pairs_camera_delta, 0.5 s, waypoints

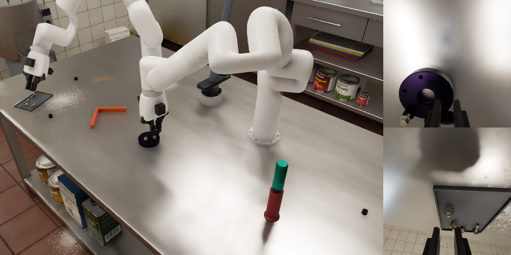R -735 -195 1621, -28 96 7, 92 29 -27, 19. L -139 -5 1366, 1 82 58, 80 -35 48, 16. Camera 861, 0 -81 -59

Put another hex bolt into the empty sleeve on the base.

R: position x=+1 y=+21 z=+13 rotation rx=+0.4 ry=-0.8 rz=+1.1 | L: position x=+1 y=+10 z=+8 rotation rx=+0.0 ry=-0.1 rz=+0.1 grip=-4
